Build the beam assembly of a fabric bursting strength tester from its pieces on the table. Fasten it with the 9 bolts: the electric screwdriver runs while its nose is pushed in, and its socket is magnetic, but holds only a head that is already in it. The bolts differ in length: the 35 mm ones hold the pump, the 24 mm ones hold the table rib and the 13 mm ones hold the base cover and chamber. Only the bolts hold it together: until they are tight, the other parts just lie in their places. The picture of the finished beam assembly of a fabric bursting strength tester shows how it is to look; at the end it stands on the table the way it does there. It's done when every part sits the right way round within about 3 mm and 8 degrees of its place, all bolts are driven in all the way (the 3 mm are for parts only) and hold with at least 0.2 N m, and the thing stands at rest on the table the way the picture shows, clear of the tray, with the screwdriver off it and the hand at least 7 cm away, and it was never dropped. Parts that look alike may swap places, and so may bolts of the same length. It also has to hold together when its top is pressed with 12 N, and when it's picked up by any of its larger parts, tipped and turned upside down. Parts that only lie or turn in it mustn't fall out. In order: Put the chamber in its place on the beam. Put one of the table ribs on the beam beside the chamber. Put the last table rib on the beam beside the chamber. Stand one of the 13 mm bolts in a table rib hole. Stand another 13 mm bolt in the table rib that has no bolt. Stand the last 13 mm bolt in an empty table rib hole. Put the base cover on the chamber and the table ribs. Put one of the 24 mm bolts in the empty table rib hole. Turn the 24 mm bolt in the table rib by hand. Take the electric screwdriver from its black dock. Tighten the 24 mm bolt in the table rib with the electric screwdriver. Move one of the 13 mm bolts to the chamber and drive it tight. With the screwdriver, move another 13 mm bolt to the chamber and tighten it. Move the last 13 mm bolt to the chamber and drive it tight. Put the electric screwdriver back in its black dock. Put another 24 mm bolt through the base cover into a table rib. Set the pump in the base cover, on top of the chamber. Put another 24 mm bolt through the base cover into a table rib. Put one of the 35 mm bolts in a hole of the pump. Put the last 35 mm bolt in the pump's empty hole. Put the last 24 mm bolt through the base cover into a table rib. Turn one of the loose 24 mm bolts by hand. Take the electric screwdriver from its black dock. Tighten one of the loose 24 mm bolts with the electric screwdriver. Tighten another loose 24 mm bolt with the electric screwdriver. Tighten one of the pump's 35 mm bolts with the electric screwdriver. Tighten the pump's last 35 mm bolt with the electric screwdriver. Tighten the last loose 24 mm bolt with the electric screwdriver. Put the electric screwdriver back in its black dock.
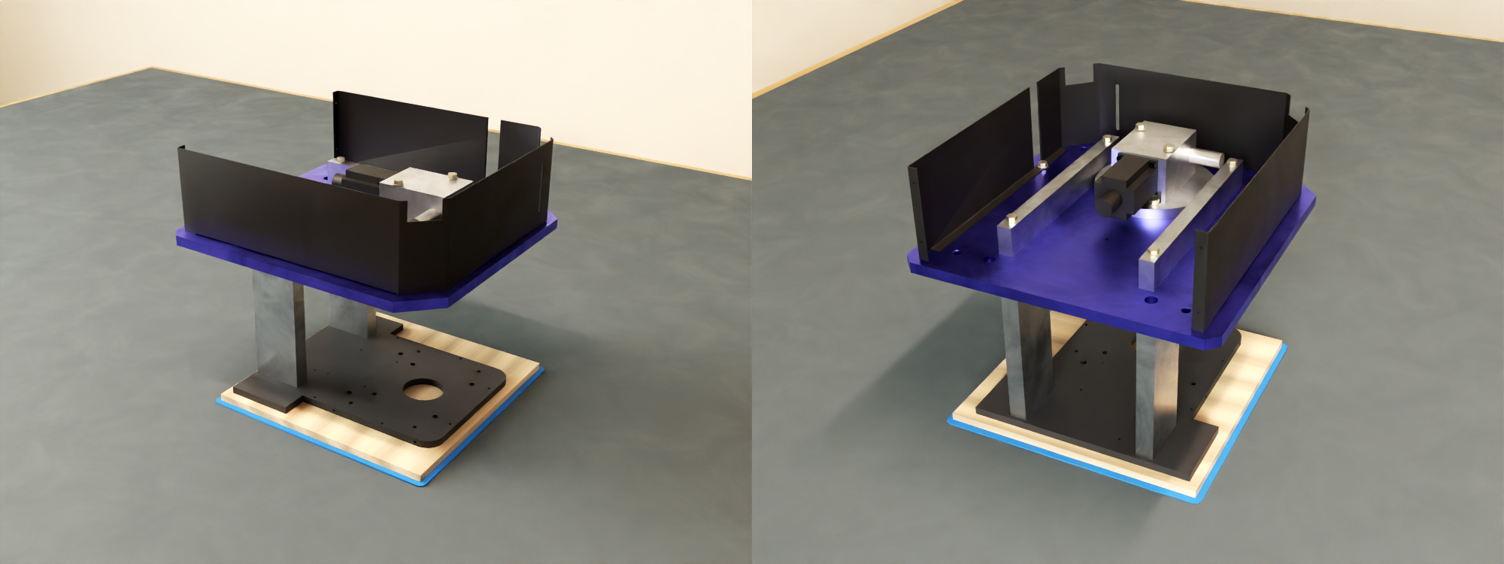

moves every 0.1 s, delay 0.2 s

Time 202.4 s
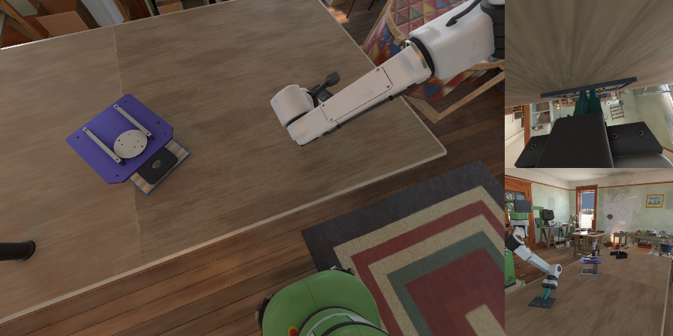C568 R558616355563558552436500577006e584525315 E480568

R492485497
R480481496499500501500
R465479493496501504500
R456479490494501507500
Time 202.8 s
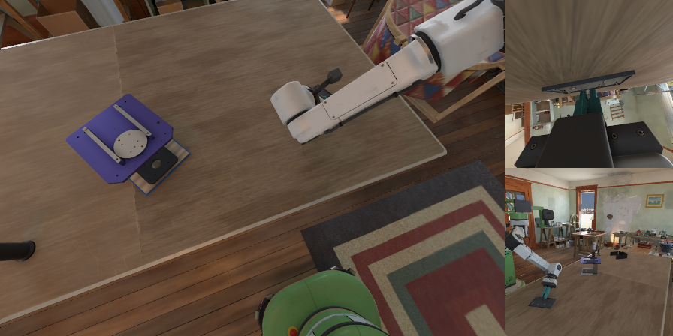C568 R555612354563558552436500577006e583522315 E480568

R451482490492501510500e484491505
R451485492490501512500
R451486492489501512500
R451486491489502512500
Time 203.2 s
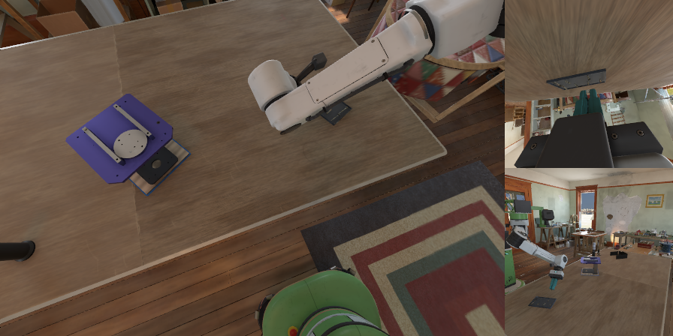C568 R536603351556570545437500578006e577518317 E480568

R451487490490502513500e484498504
R452487490490501513500
R452488492489501512500
R452490493489501512500
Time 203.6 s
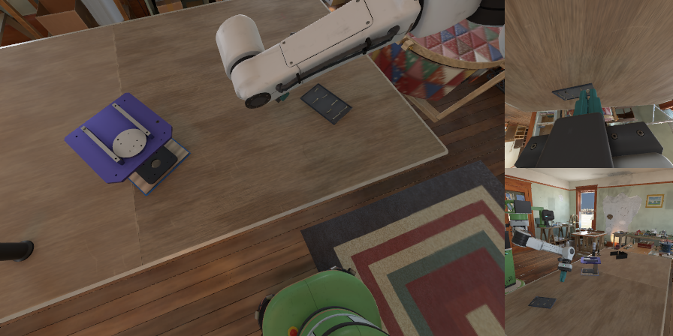C568 R515598347542585532439501579006e570518319 E480568

R451487491489501512500e480502503
R451485489489502513500
R450486487489502512500
R451488487489502512500e476504501
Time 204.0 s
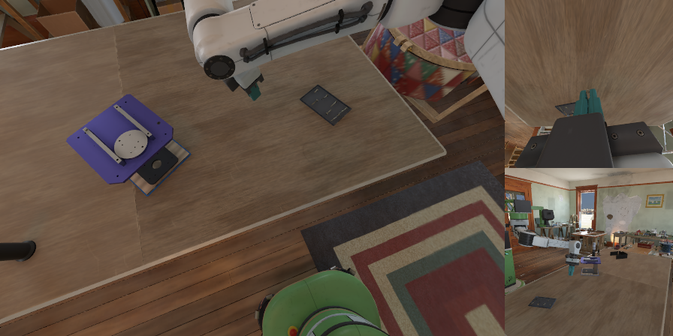C568 R494591343527595516440504580006e561519320 E480568

R451489488489501512500
R452488490490501512500
R451489490490502512500e474507499
R450489491489502512500
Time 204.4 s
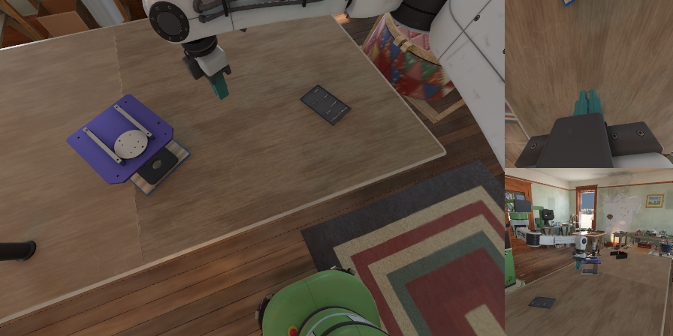C568 R473588338510600499441506580006e550523320 E480568

R450488491489501512500
R451488490489501512500e471505495
R451489489489502512500
R449490489489502512500
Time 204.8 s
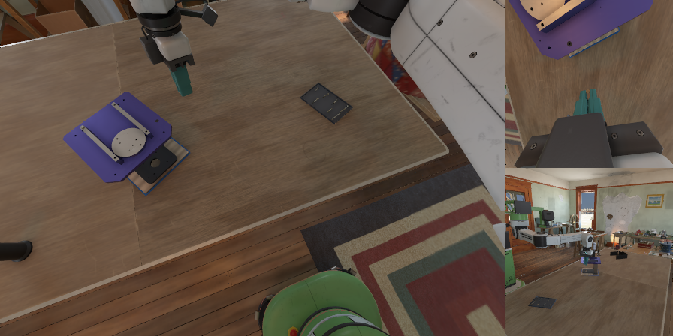C568 R449580333490598481441510580006e537524318 E480568

R449493489490502511500e464506490
R451494489491501510500
R457498490494501507500
R465504492
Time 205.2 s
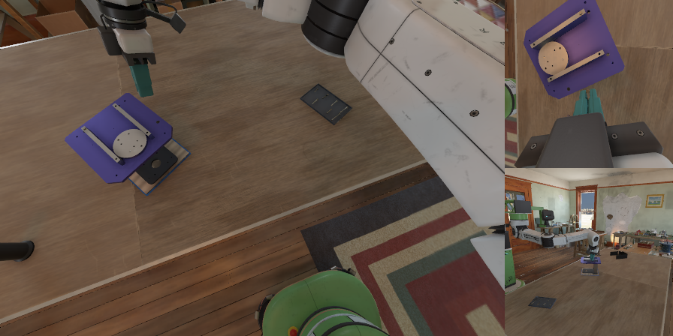C568 R427577328475591467441513580006e521527314 E480568

R479507495
R492507498500500501500
R499506501
R500505500
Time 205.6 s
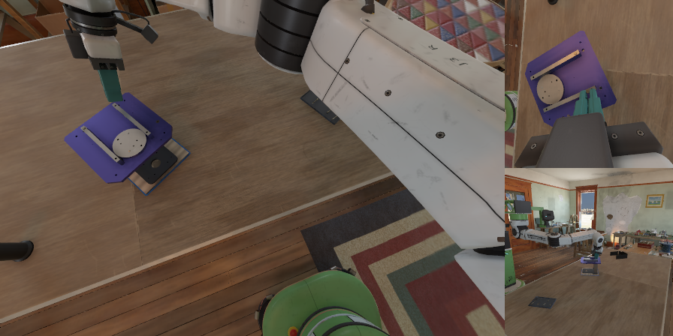C568 R417579326472589465441513580006e511528310 E480568

hold
hold
R501500500
Re500496500
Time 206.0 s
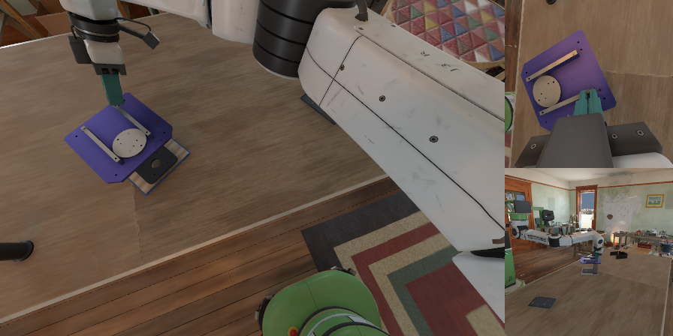C568 R417581326471589464441513580006e511529309 E480568

hold
hold
hold
hold
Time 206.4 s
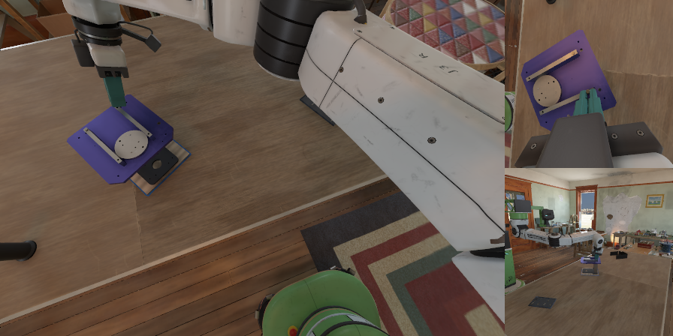C568 R417583326471589464441513580006e511530309 E480568

hold
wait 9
R501500501
hold
R501501500
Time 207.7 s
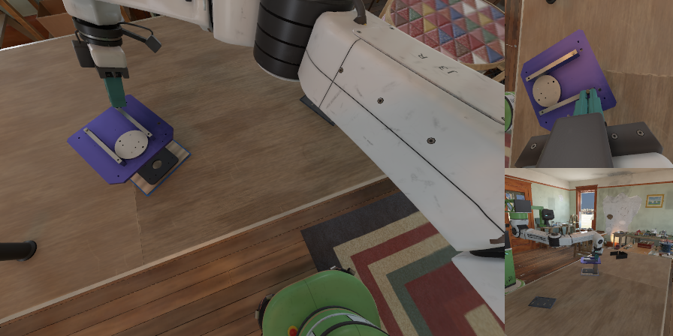C568 R417583326471589464441513580006e512530309 E480568

R500503500
R500504501
R500504500
hold
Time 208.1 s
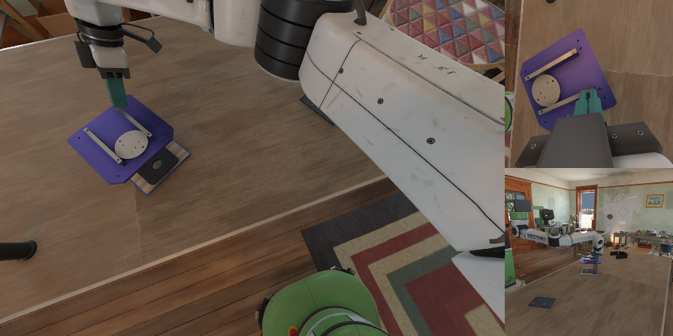C568 R418584327471589464441513580006e511531309 E480568

R500502500
hold
hold
hold
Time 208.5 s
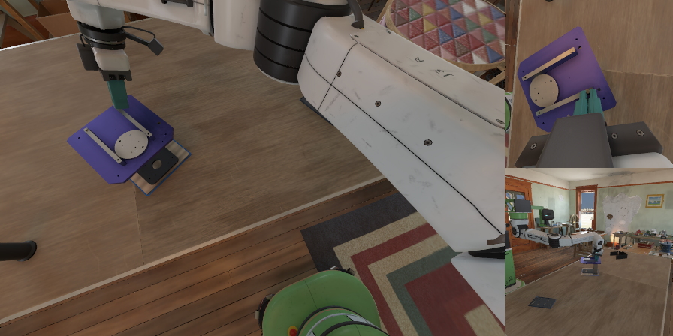C568 R418585327471589464441513580006e511531309 E480568

hold
hold
R500499500500500500514
R500499500500500500506
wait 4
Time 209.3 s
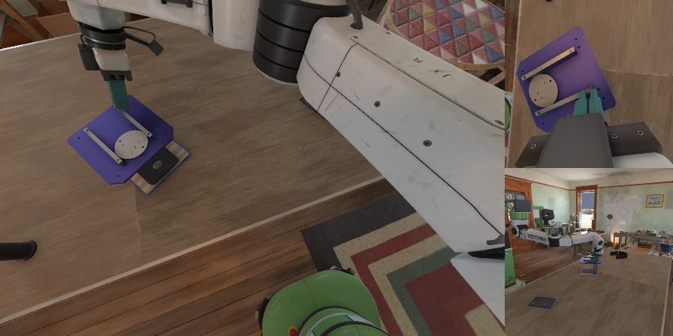C568 R418585327471589464441513580018e511531309 E480568

hold
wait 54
R500497500
R500493500
R500487500
